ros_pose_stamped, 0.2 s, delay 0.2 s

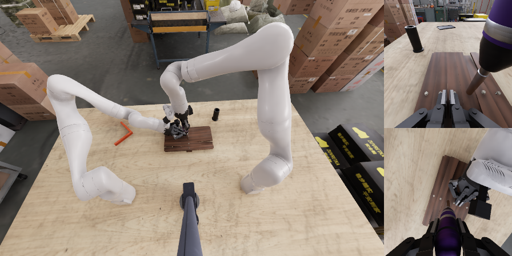R 358 1 186, 0 -10 -99, 94 34 -4, 33. L 397 9 44, 0 -83 -56, -100 0 0, 6. Camera -89 -5 814, 56 -4 -83, -7 -100 0
right_pose: {position: {x: 0.3576, y: 0.0014, z: 0.1864}, orientation: {x: 0.572, y: 0.818, z: -0.043, w: 0.030}}
right_gripper: {position: 0.0328}
left_pose: {position: {x: 0.3970, y: 0.0094, z: 0.0436}, orientation: {x: 0.624, y: -0.626, z: 0.331, w: 0.330}}
left_gripper: {position: 0.0056}

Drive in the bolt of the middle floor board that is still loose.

right_pose: {position: {x: 0.3558, y: 0.0014, z: 0.1852}, orientation: {x: 0.572, y: 0.819, z: -0.043, w: 0.030}}
right_gripper: {position: 0.0230}
left_pose: {position: {x: 0.3968, y: 0.0099, z: 0.0386}, orientation: {x: 0.626, y: -0.627, z: 0.328, w: 0.328}}
left_gripper: {position: 0.0078}
